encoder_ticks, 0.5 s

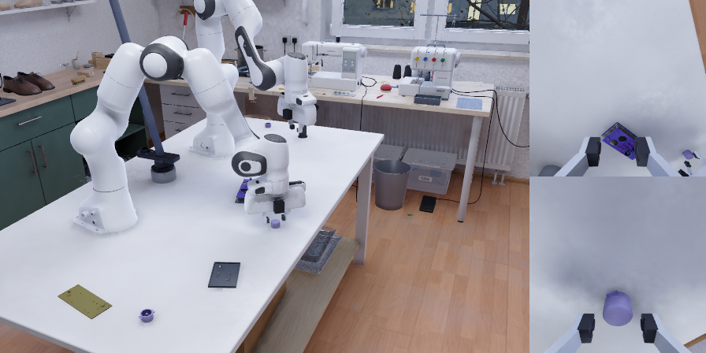R joints 17 32 2 125 -3 23 72, 577 -174 792, -1 -1 -100, 76 65 -1, 46. L joints 5 -6 12 147 2 39 -105, 485 234 965, -1 0 -100, 87 -50 -1, 34. Camera 1158 -1452 1587, -40 82 -42, 90 42 -2
2243,2408,2074,3473,2009,2314,2868,46,2100,1977,2185,3719,2067,2497,855,34

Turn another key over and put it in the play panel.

2245,2423,2072,3469,2008,2302,2869,46,2100,1977,2185,3719,2068,2497,854,34
